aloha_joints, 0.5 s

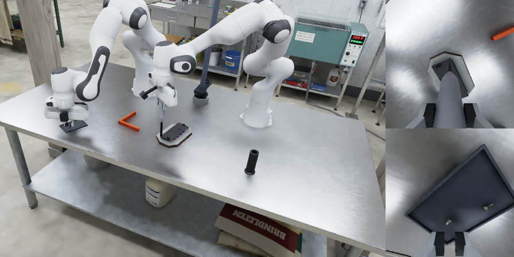R joints 17 38 -27 121 35 29 -60, 608 -482 30, 1 0 -100, -40 91 -1, 12. L joints -15 28 60 118 -32 51 29, 489 -32 205, 1 0 -100, -57 -82 0, 32. Camera 1554 472 842, -80 -26 -54, -36 93 8
[-0.254, 0.485, 1.055, 2.064, -0.551, 0.894, 0.503, 0.40, 0.303, 0.655, -0.474, 2.113, 0.611, 0.510, -1.048, 0.15]

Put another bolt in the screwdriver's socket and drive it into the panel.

[-0.260, 0.481, 1.059, 2.071, -0.549, 0.890, 0.499, 0.00, 0.303, 0.655, -0.474, 2.113, 0.611, 0.510, -1.048, 0.15]
